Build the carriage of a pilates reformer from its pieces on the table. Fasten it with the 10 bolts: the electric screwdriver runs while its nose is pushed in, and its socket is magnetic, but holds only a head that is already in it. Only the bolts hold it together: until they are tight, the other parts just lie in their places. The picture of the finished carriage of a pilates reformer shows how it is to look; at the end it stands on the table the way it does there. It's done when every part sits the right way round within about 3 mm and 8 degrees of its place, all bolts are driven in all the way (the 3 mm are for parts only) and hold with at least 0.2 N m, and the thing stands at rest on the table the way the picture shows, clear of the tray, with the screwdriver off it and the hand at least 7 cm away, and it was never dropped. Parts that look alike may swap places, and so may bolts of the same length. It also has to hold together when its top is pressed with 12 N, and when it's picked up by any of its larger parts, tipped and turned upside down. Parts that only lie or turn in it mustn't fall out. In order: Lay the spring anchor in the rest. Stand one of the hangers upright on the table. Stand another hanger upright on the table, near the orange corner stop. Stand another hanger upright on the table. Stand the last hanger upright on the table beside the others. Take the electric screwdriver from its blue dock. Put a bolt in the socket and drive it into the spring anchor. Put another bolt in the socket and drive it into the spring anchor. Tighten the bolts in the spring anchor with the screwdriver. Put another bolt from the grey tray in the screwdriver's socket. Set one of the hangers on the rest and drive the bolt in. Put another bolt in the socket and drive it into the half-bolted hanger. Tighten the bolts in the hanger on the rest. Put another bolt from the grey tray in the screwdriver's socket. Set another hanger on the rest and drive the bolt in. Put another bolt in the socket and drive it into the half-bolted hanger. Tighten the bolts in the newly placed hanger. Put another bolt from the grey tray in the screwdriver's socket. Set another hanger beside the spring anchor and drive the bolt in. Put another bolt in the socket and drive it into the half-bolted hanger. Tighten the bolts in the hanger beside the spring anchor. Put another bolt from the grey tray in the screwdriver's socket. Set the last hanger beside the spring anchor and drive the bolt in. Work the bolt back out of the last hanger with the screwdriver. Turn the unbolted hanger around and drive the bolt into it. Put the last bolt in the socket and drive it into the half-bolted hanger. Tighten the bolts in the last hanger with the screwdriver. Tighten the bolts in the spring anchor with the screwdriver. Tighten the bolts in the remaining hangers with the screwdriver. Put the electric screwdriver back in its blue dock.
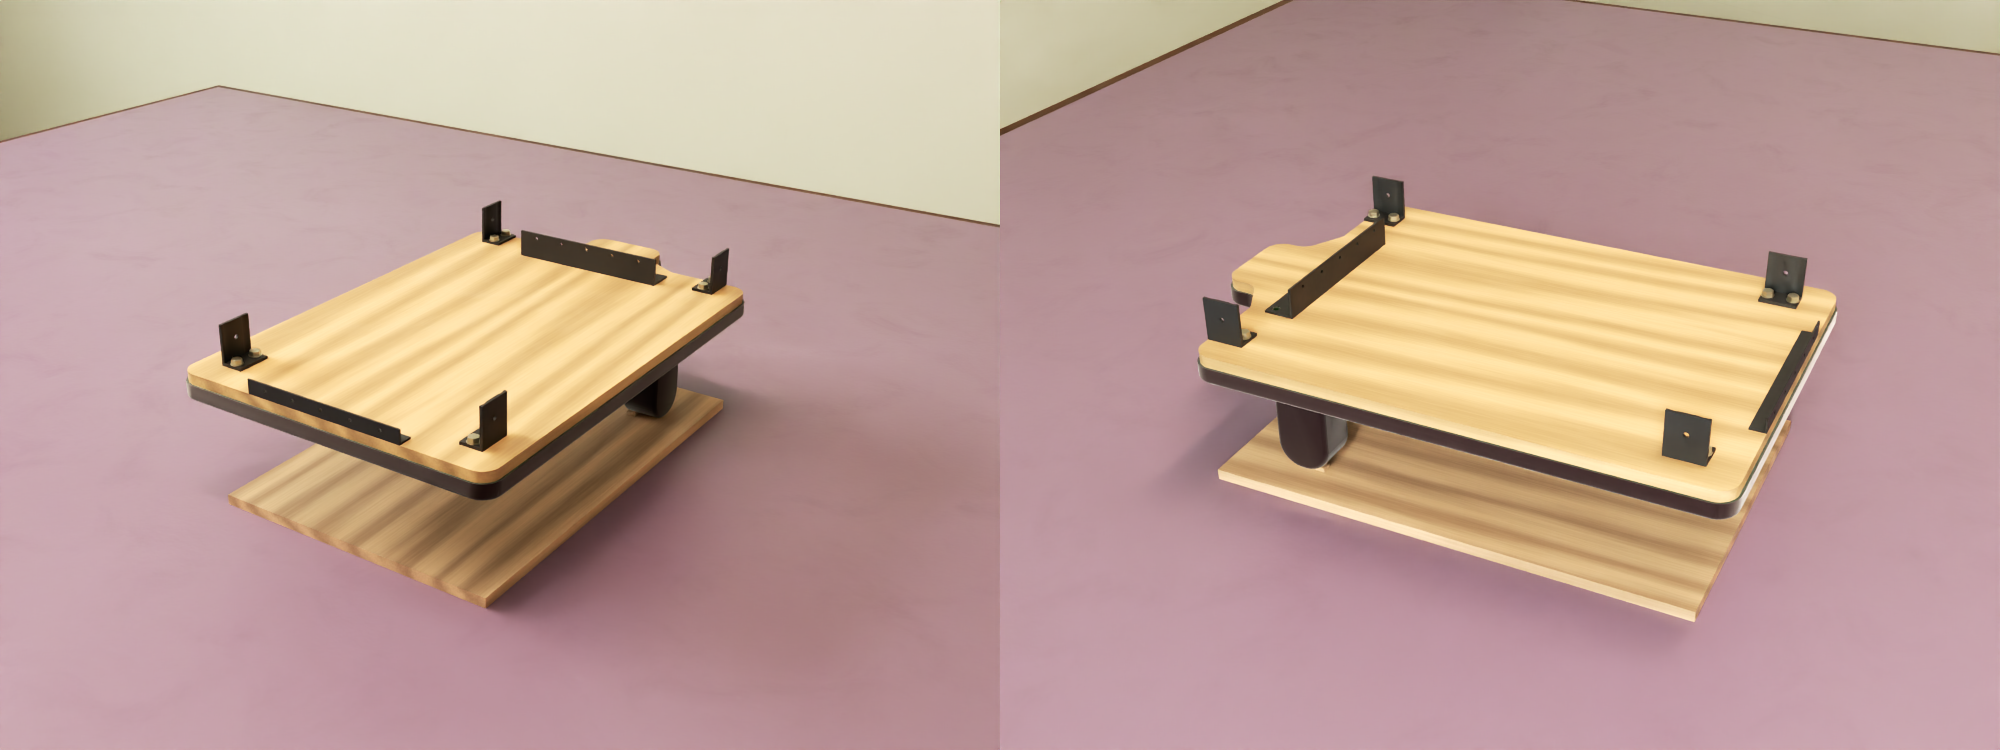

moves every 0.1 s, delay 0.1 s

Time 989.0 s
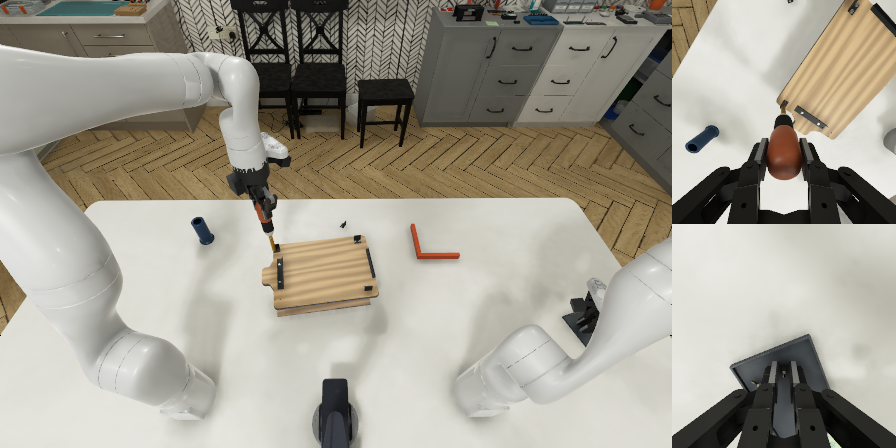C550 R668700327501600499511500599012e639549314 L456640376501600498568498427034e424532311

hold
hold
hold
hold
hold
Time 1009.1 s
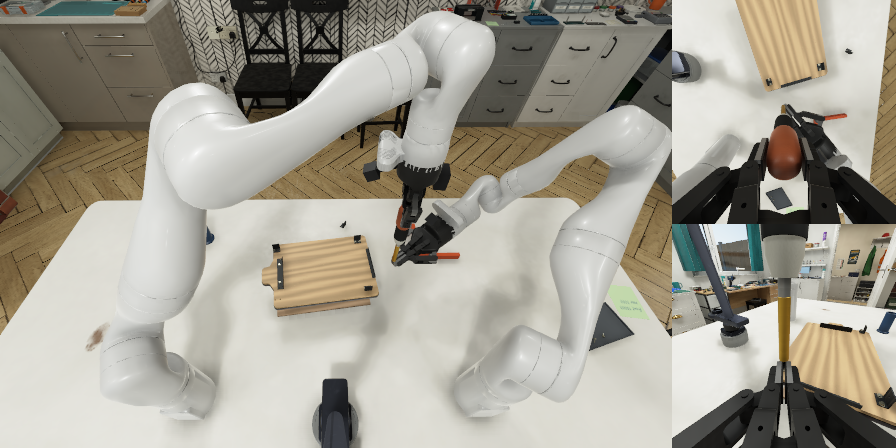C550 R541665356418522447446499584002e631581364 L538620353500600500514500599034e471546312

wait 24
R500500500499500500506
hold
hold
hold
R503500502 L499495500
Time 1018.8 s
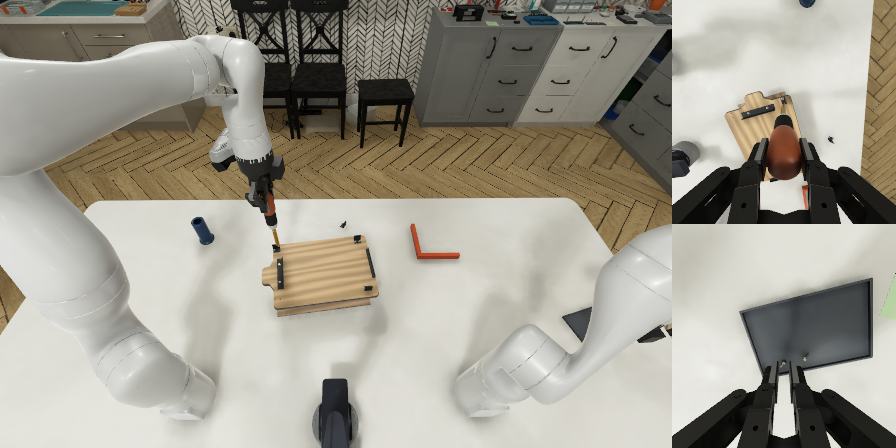C550 R673695319499600500600501506012e634548321 L461633374500600501514499599034e431531304

R500506500 L500508501
R501504500 L500506501
R499504500 L500505501
R499503499 L500503501
R500503500 L500502501
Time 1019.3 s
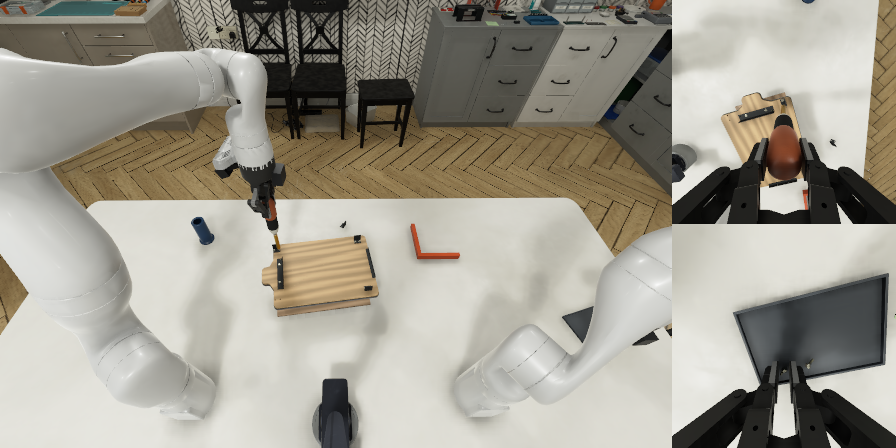C550 R673699319499600500600501506012e637550322 L461638375500600500514500599034e432531306

L500501501
L500500502
L499500501
L498500501
L497500500
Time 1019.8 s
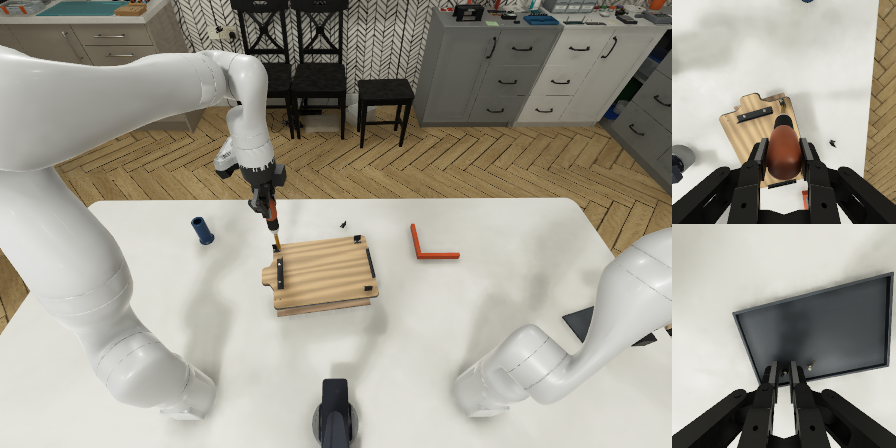C550 R673700319499600500600501506012e638551322 L461638375500600500514500599034e433532307

hold
hold
L501499500
L502499500
hold
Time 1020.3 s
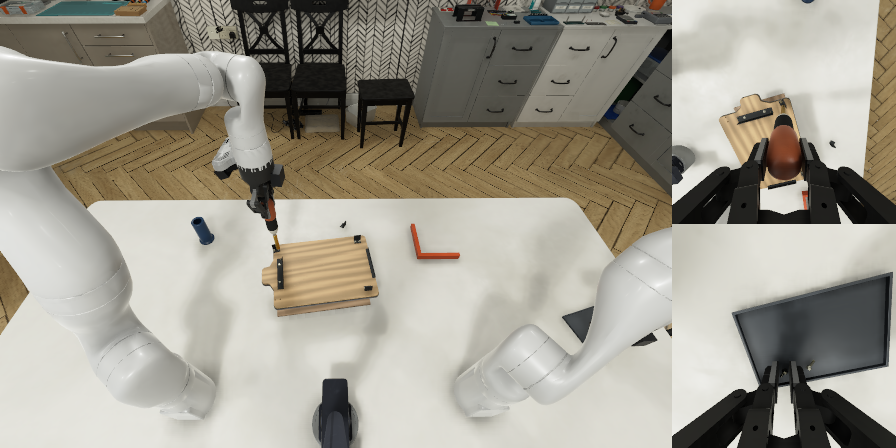C550 R673700319499600500600501506012e638550322 L460639375500600501514499599034e432531306

hold
hold
L500500500
hold
hold
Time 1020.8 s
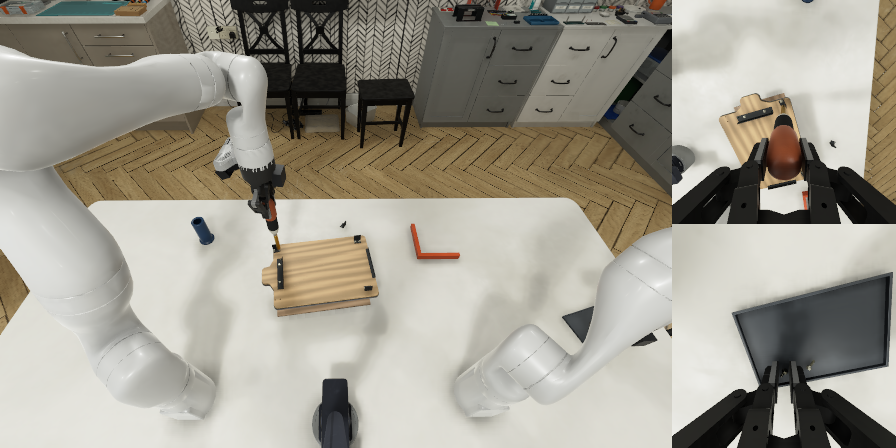C550 R673700319499600500600501506012e638550322 L460639375500600500514500599034e433532307

hold
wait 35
R500500500500500500488
L500500499
hold
L500500498
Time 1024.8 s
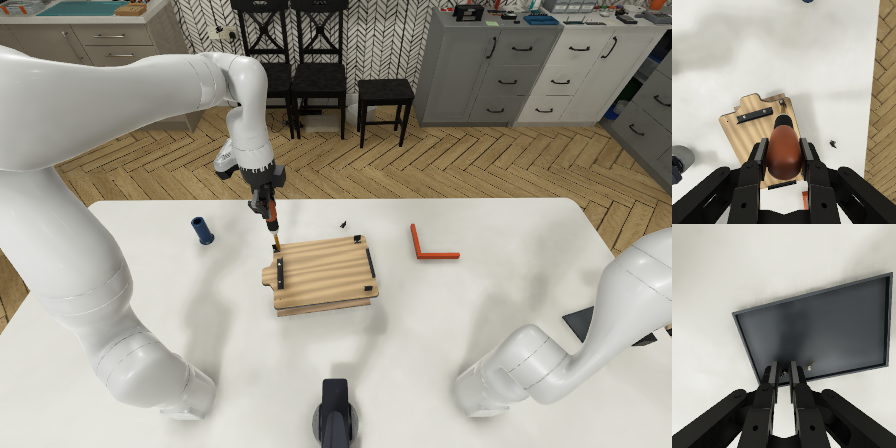C550 R673700319499600500600501506012e638550322 L460639375500600500514500599034e433532307

L501500499
L501500500
L501500502
L499499502
L498499501
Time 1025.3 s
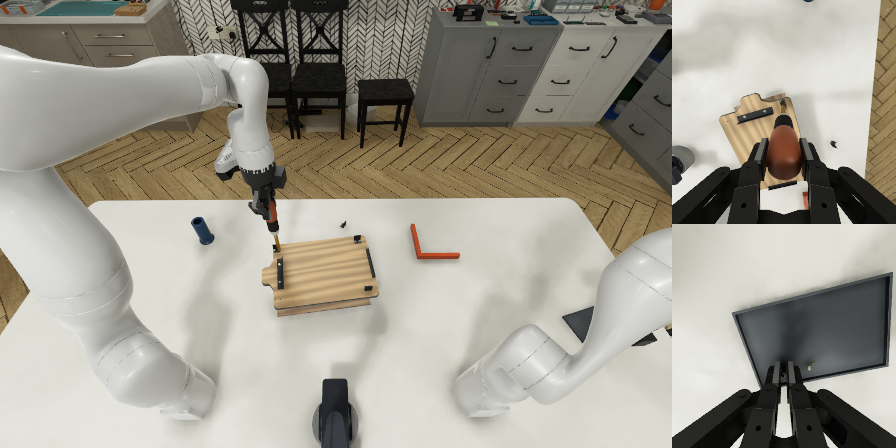C550 R673700319499600500600501506006e638550322 L461640375500600500514500599034e433532307

L498499499
L499499498
L501499498
L502499499
L501499501
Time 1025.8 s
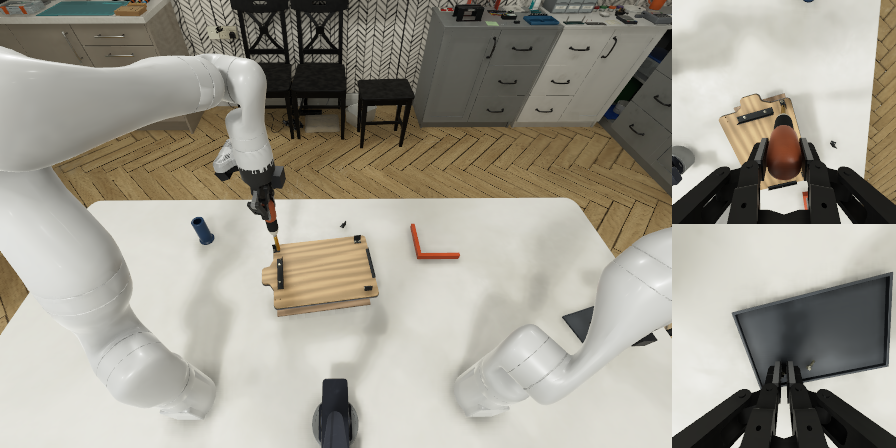C550 R673700319499600500600501506006e638550322 L460639375500600501514499599034e432531306

L500500502
L499500501
L499500500
L499500498
hold
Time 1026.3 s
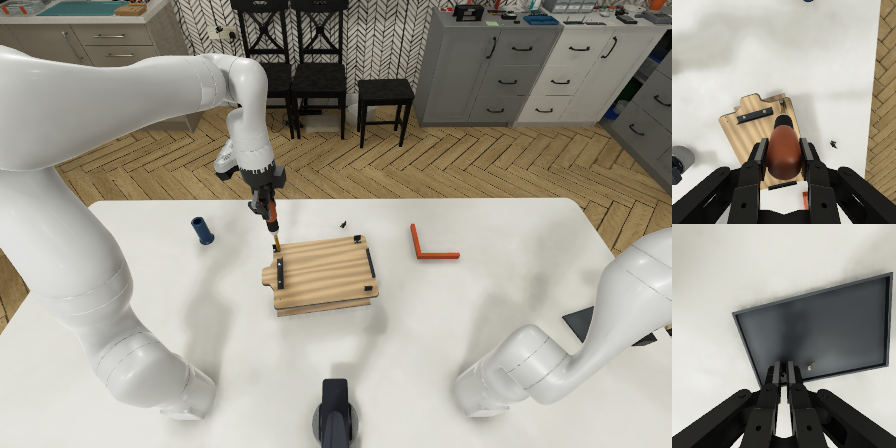C550 R673700319499600500600501506006e638550322 L460640375500600500514500599034e433532307

L500500500
L501500501
hold
hold
hold
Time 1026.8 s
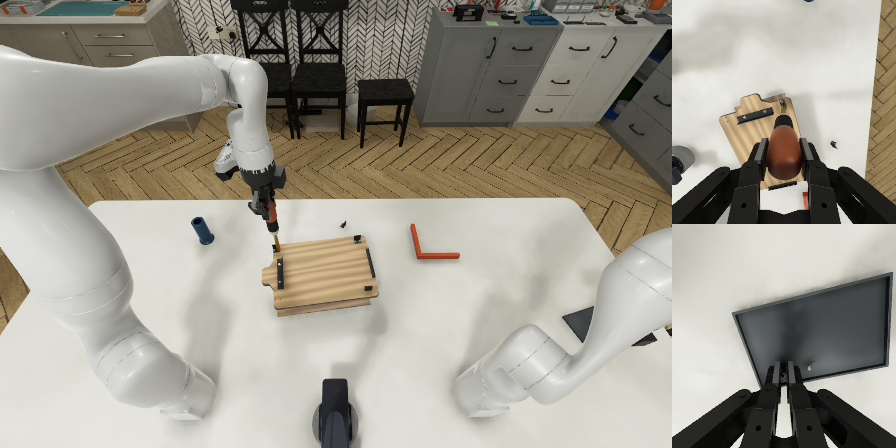C550 R673700319499600500600501506006e638550322 L460640375500600500514500599034e433532307

hold
hold
hold
hold
hold
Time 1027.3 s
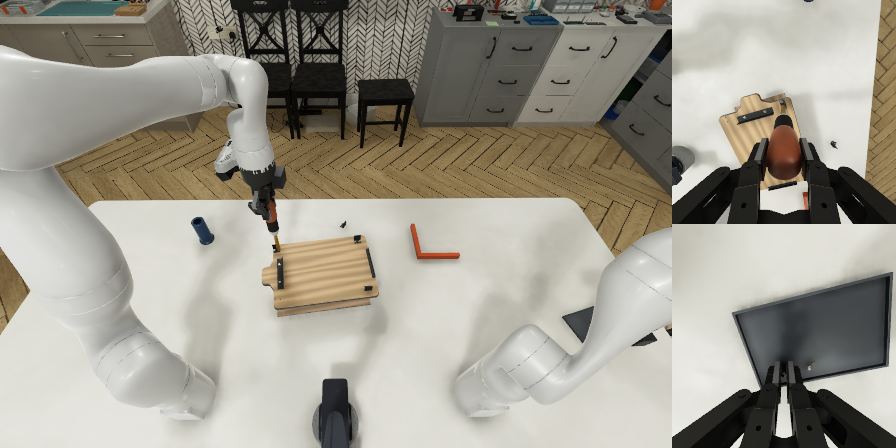C550 R673700319499600500600501506006e638550322 L460640375500600500514500599034e433532307

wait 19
L500501500
L500502500
L500503500
L500504500
L500505500
L500505499
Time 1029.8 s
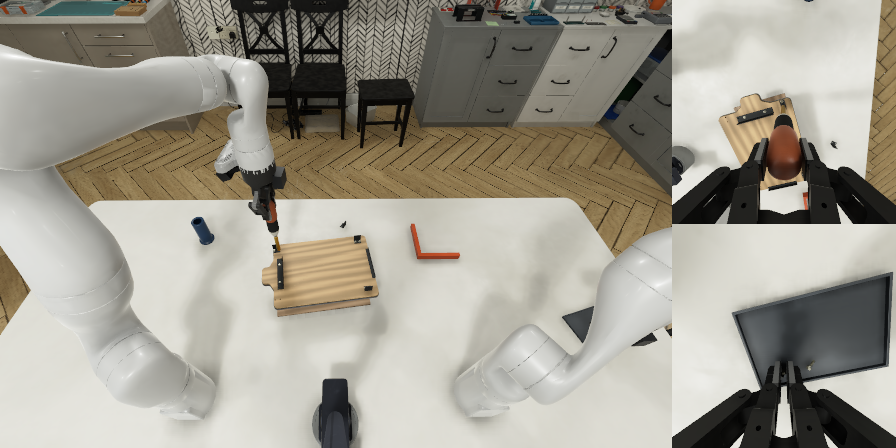C550 R673700319499600500600501506006e638550322 L460640375500600500514500599034e433532307

hold
L500504499
L500505500
L500506500
hold
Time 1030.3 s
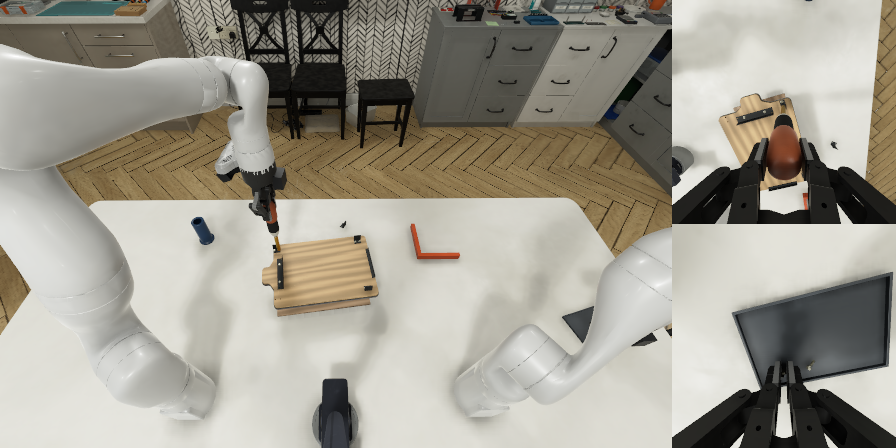C550 R673700319499600500600501506006e638550322 L461641375500600500514500599034e433532307

L499505499
L499505499
L499505499
hold
L499505500
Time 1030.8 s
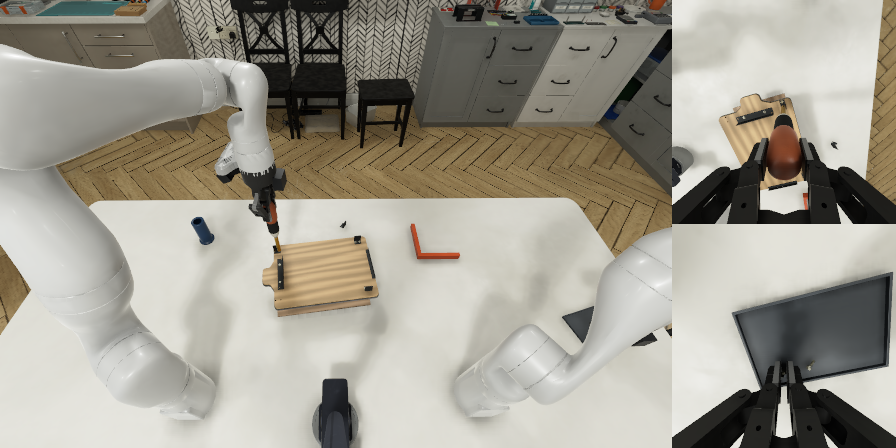C550 R673700319499600500600501506006e638550322 L460641375500600500514500599034e433532307

L499503500
L499498500
L499495499
L499496500
R500500502
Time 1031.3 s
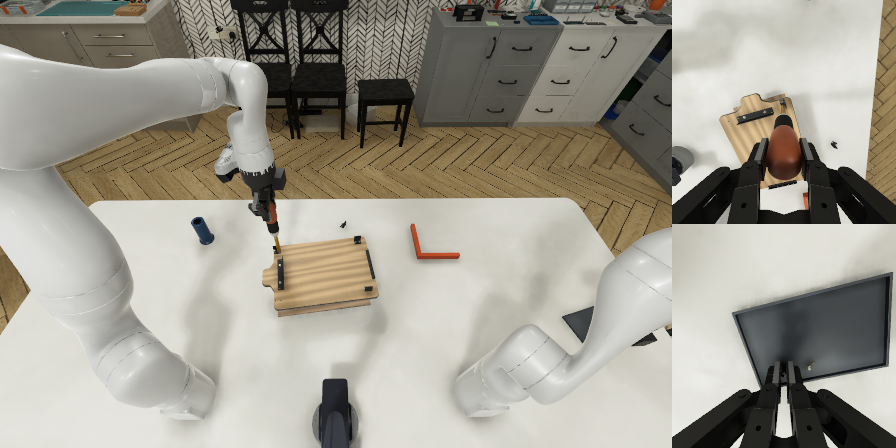C550 R673700319499600500600501506006e638550322 L460641375500600500514500599034e433532307

R500499505
R500499509 L500498500
R501499509
R500501508
R499501506
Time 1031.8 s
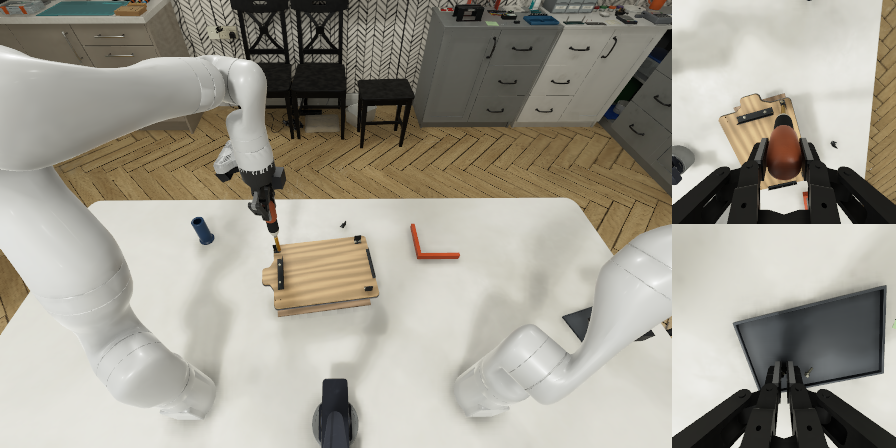C550 R673700322499600500600501506006e637551323 L460640375501600500514500599034e433532307

R499501505
hold
R500500501500500500514
R500500500500500500506
hold
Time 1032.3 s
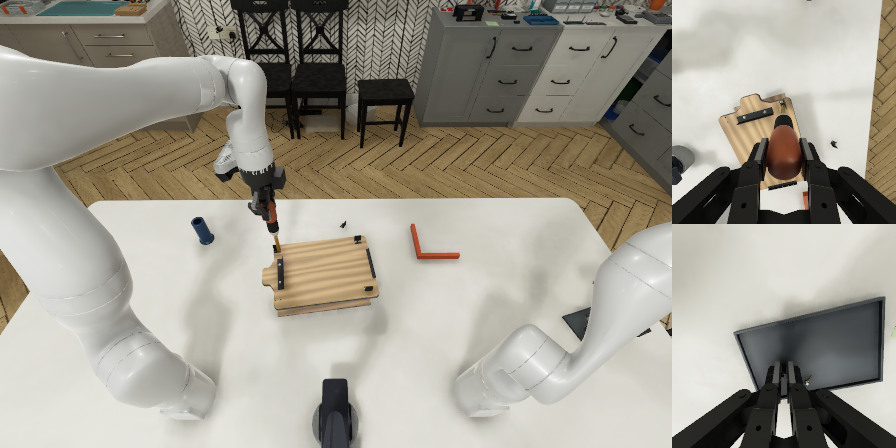C550 R673700324499600499600501506006e636551325 L460640375501600500514500599034e433531307

hold
hold
hold
hold
hold
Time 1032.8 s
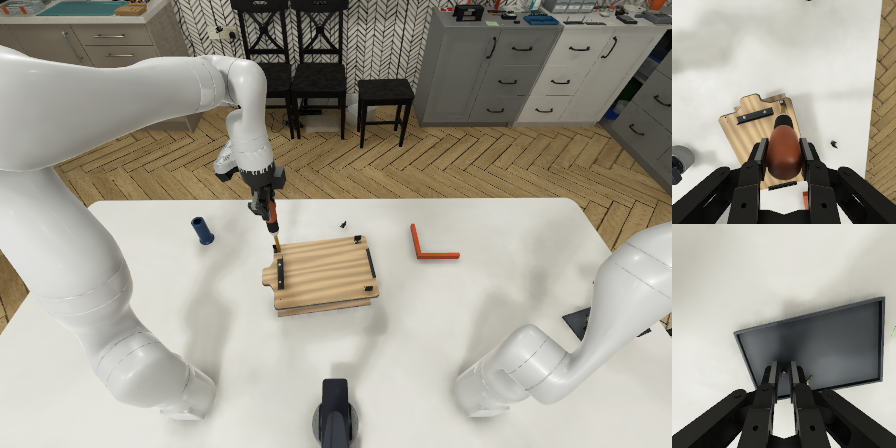C550 R673700324499600500600501506012e637551325 L460640375501600500514500599034e433531307

hold
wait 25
L500501500
L500505500
L501508499
hold
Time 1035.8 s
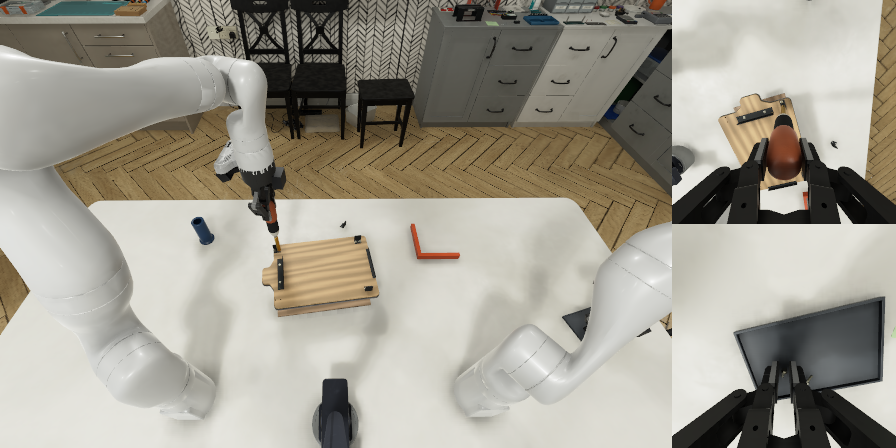C550 R673700324499600500600501506012e637551325 L460641375501600500514500599034e433532307

L500505499
L499505500
L499506500
hold
L500505500
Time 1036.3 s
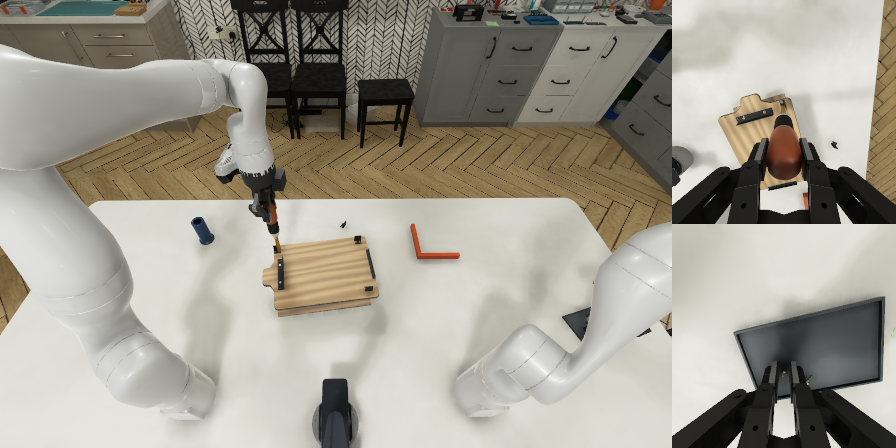C550 R673700324499600500600501506012e637551325 L460641375501600500514500599034e433532307

hold
L500505500
hold
L500506499
hold
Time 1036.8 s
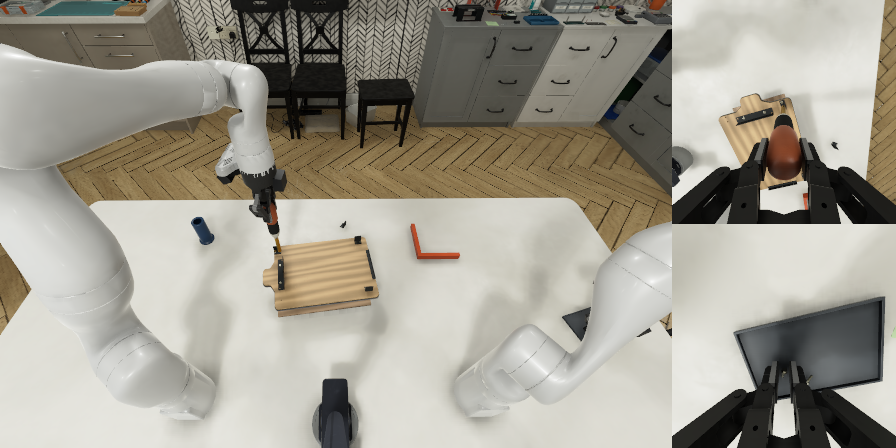C550 R673700324499600500600501506012e637551325 L461642375501600500514500599034e433532307

L500503500
L500497500
L499494500
L500495500
L500496501
